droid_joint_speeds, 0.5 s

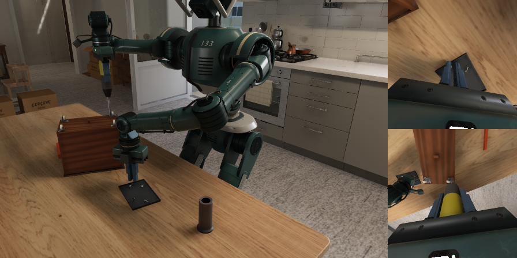R joints 90 53 -66 115 -78 112 76, 388 -221 338, -1 1 -100, -20 -98 0, 37. L joints 69 15 -96 84 -109 77 104, 442 23 29, 0 1 -100, -54 84 1, 8. Torso joints 408. Base. Camera 881 823 577, -62 -68 -38, -74 67 1

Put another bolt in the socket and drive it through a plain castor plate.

[0.00, 0.00, 0.00, 0.00, 0.00, 0.00, 0.00, 0.99, 0.00, 0.00, 0.00, -0.01, 0.00, 0.00, -0.01, 0.92, 0.000, 0.000, 0.000, 0.000]
